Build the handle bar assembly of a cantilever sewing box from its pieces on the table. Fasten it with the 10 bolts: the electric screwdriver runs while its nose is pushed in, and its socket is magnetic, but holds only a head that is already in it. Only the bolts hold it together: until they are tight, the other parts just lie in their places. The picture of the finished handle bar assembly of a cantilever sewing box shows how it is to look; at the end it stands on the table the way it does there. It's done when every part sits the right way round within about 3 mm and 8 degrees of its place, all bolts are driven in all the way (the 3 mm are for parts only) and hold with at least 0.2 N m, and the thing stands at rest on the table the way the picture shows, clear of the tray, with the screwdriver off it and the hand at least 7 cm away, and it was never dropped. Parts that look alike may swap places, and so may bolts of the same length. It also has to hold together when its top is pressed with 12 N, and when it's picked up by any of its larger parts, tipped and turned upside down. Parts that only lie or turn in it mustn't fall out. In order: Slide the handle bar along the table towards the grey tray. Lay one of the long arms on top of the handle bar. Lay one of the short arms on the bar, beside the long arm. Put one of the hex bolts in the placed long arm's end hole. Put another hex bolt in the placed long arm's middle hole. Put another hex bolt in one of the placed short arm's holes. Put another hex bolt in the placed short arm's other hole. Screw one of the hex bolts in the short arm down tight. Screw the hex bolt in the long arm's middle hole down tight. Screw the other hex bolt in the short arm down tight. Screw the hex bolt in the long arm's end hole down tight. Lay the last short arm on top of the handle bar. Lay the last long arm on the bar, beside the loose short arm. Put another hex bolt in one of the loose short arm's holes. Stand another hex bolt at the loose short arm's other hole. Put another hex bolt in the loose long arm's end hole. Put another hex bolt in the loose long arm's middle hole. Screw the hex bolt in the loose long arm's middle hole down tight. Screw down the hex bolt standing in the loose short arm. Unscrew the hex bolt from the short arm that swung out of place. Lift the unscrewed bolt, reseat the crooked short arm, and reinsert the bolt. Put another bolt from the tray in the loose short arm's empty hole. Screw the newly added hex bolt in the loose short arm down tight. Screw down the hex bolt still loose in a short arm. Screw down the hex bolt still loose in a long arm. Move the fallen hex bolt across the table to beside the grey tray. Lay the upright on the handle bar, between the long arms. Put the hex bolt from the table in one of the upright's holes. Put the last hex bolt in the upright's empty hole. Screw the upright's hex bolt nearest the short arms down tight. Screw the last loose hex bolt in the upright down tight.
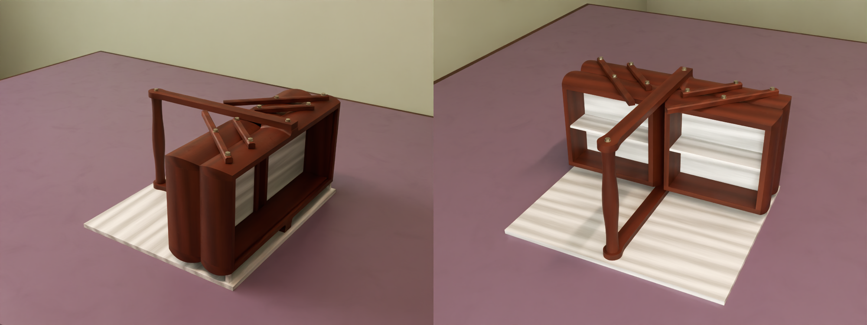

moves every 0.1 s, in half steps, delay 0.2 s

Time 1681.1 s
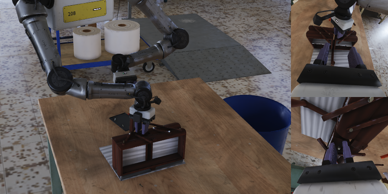C527 R506749654504600499599496484010e424689651 L491723693535538414407499462054e544689775

R503496497500380500500
R504498498500382500500
R503498500500382500500e513468474
R503498500501382498500
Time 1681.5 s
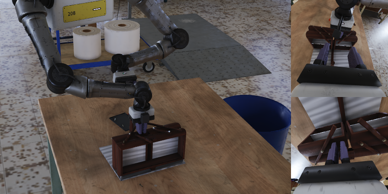C527 R506749656503600502574496567010e426682645 L491723693535538414407499462054e544689775

R503498500501382498500
R502500501500382500500
R502500501500382500500e515470483
R501500498500382500500
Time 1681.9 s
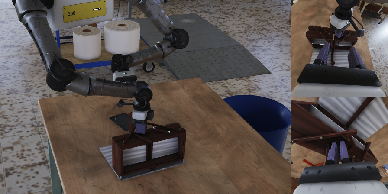C527 R506749657501600504505496600009e428676640 L491723693535538414407499462054e544689775

R501500498500382500500
R500500500500380500500
R498500499500380500500e513472488
R498500499500382500500
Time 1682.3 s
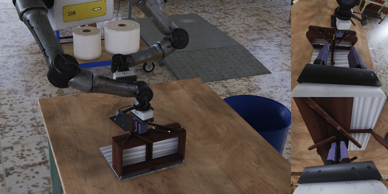C527 R504749657497600503419496558009e431671638 L491723693535538414407499462054e544689775

R500498497500382500500
R501498498500382500500
R503498500500382500500
R502498501500382500500e517476493
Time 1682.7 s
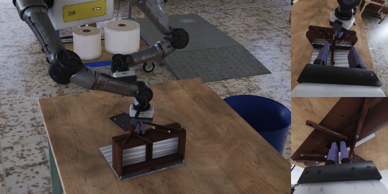C527 R503749656496600500404496473010e434666636 L491723693535538414407499462054e544689775

R502498501500382500500
R503498500500382500490
R502500501501380498500
R502502501501382498500e513482498
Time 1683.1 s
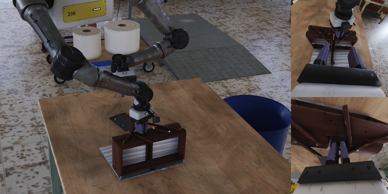C527 R503749655497600497450496413009e437661635 L491723693535538414407499462054e544689775

R500502500500418500500
R500500503500464500500
hold
hold
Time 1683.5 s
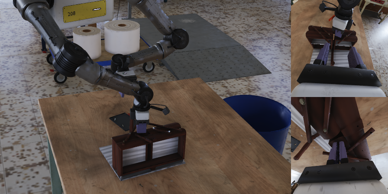C527 R504749653500600496518496402005e438659634 L491723693535538414407499462054e544689775

hold
hold
hold
hold
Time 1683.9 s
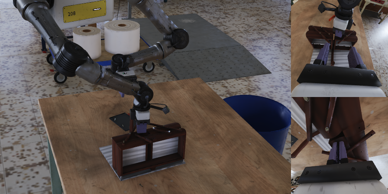C527 R504749653501600496519496402005e438659634 L491723693535538414407499462054e544689775

hold
hold
hold
hold
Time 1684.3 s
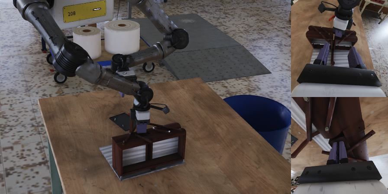C527 R504749653501600496519496402005e438659634 L491723692535538414407499462054e544689775

hold
hold
hold
hold
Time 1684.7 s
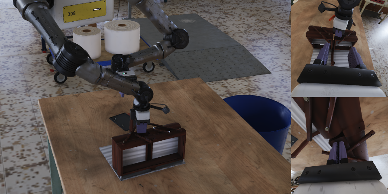C527 R504749653501600496519496402005e438659634 L491723693535538414407499462054e544689775

hold
hold
hold
hold
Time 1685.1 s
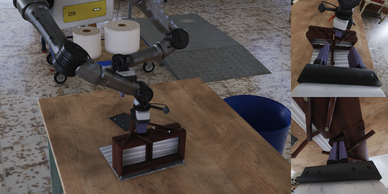C527 R504749653501600496519496402005e438659634 L491723693535538414407499462054e544689775

hold
hold
R500502503 L500512484500492500500
R497506503 L500530460500480500500
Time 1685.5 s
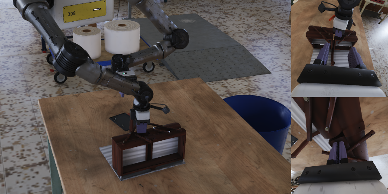C527 R504749653501600496519496402005e438659634 L491723693535538414407499462054e544689775

R496510505 L498540442500472500500e448540444
R493514505 L496540441500468500500
R493518505 L495534448500470500500
R492522506 L493526459500474500500
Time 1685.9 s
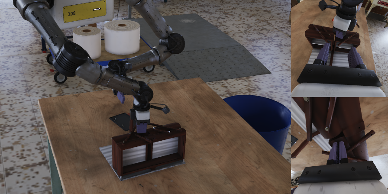C527 R504749653501600496519496402005e438659634 L491729683548537420414499448054e534696765

R490526505 L494516471500482500500
R489532506 L496508483500488500500
R488534505502514501500 L497504495
R488536505502538501500 L497502500
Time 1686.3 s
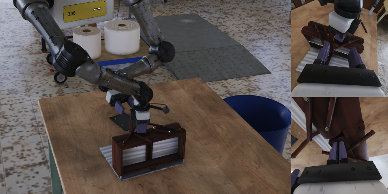C527 R504749653501600496519496402005e438659634 L490734673561537430425499434054e525701758

R486536507502562501500 L497500503502500501500
R486536507499582502500
R486536507500586503500e492530512
R486536507502582501500
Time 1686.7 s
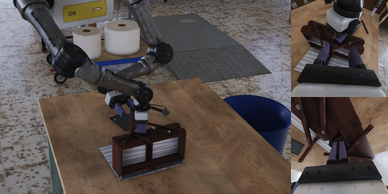C527 R504749654500600496487496401005e436661634 L490734673562537431426499433054e524701757

R488536508502572501500
R488536508502558501500
R488536508502542501500
R489536509502528501500
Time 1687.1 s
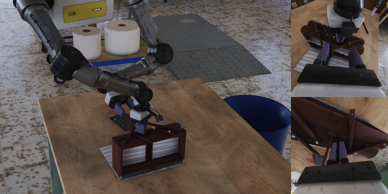C527 R503749654498600497433497425005e435663634 L490734673562537431426499433054e525702757

R489536509500516503500
hold
hold
hold
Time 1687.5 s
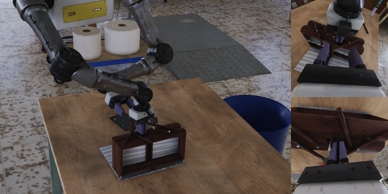C527 R503749654497600497424496435005e435664635 L490734673562537431426499433054e525702757

hold
R488536511 L499502504
R488538511 L504506498
R485540511 L509508492
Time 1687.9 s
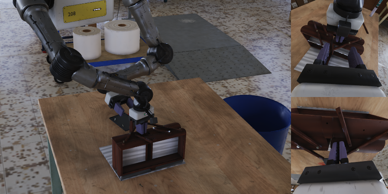C527 R503749654497600497424496435005e435664635 L490734673562537431426499433054e525702757

R485542511 L516512485
R485544511 L520514480
L521516476
L524516476
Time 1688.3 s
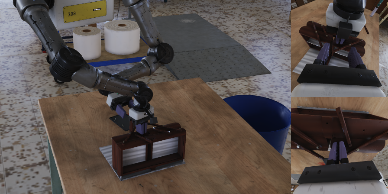C527 R503749654498600497424497435005e434664635 L493736669562537431426499433054e525701755

L523518477
L520518477e504490480
L515514483
L512510489
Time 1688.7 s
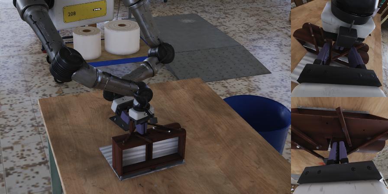C527 R503749654498600497424497435005e434664635 L499740662562537431426499433054e526700752

L505508497
L503504497500500500460
L500504500500500500460
L500504503500500500460
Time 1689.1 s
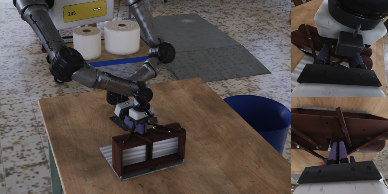C527 R503749654498600497424497435005e434664635 L501741659562537431426499433054e526699750

hold
hold
L498502506502500501460
L499502507503500500462
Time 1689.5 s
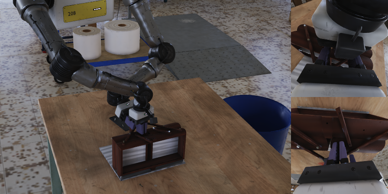C527 R503749654498600497424497435005e434664635 L502741658562537431426499433038e526699750

hold
L502502510500498500500
hold
hold
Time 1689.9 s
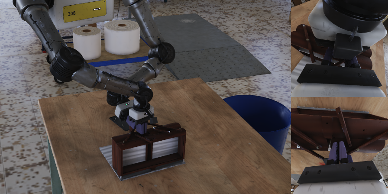C527 R503749654497600497424496435005e435664635 L502741658562537431425499433032e526699749

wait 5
R484544510502508501500 L504502511500506500500
R484544510502524501500 L505502512500522500500
R484544510503534500500 L505500512500534500500
R485544511503538500500 L507500514501536498500
R485544511503538500500e494524513 L507500514500536500500
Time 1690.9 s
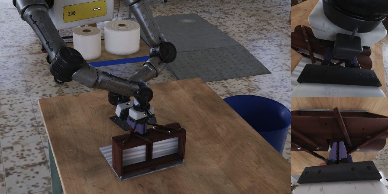C527 R503749655497600497417496444005e434665635 L502741658553537424418499442032e532696752

R485544511503538500500 L507502514500536500500
R485544511503536500500 L507502514500536500500
R485544511503536500500 L508502512500534500500
R485544511503536500500 L508500512500536500500
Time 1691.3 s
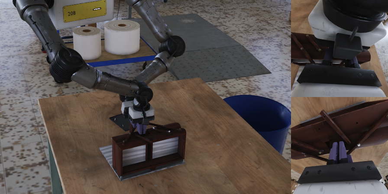C527 R503749655496600498405496469004e434666636 L503741659530537412406499467032e542689755

R485544511503538500500 L506500511500536500500
R488544511503538500500 L508500509500536500500e536466508
R487544512503538500500 L508500509500536500500
R488544511503538500500 L508500509500536500500
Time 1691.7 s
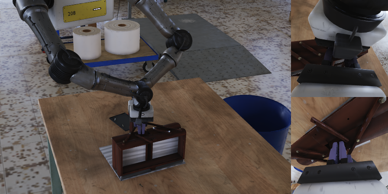C527 R503749656496600499400496500004e433668636 L504741659502537407400499498032e549683757

R488544511504538498500 L509500508500536500500
R488542511501534498500 L509498508498534499500
R488542511501530498500 L509498508499528502500e507498517
R488542511501526498500e494520510 L509498508499524502500e510490504
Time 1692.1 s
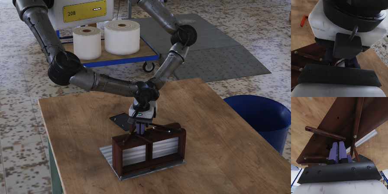C527 R503749656496600501404496527004e431670637 L505741659477537410403499525032e552680759

R488542511501526498500 L508500507500524500500
R488542508501530498500 L509500505500528500500
R489542509501536498500 L510500504500532500500
R489542509503538500500 L510500504500536500500
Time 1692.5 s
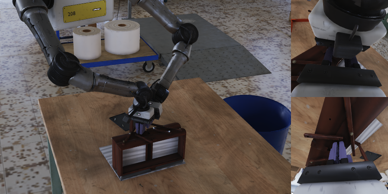C527 R503749656497600501409496542004e431670637 L506741659462537415409500541032e556673753

R489542509500532500500 L512498505500532500500
R489542509500518500500 L510498506
hold
hold
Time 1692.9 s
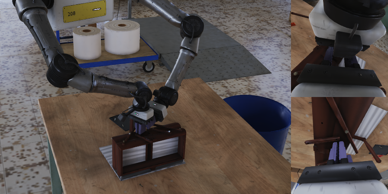C527 R503749657498600503422496563004e430672638 L507741659443536426421500561032e559661737

L509498508502500501500
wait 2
L509498508501500498522
hold
L509498508502500501500
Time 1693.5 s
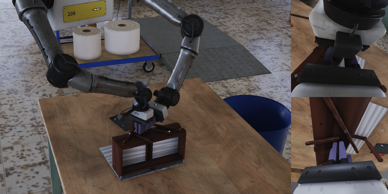C527 R503749657498600503422497563004e430672637 L507741659443536427421500562032e559661737

hold
hold
hold
hold
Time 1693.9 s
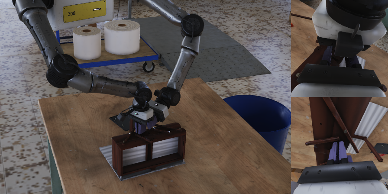C527 R503749657498600503422497563005e430672637 L508741659443536427421499561046e559660737

hold
hold
R491538508 L502500510
R492534509 L507496517
R495528509 L514490526
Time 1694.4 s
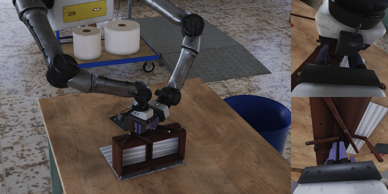C527 R503749657498600503422497563005e430672637 L508741659442536427421499562054e559660737

R498522509 L523482534
R499516507 L528478538
R502510507502502501514 L529478539
R505504507502502501507 L528480538
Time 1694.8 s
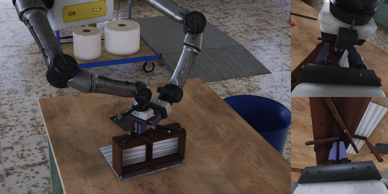C527 R503749657498600503422497563005e430672637 L512738664442537427421499562054e563656742

R506500505 L526482534
R506496505 L521486524
R503496500 L514492515
R498496496
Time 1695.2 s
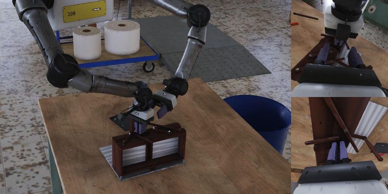C527 R504749658498600504423496563012e431672638 L518733672443537427421499561054e567651748

L502500501
R500500500
hold
hold
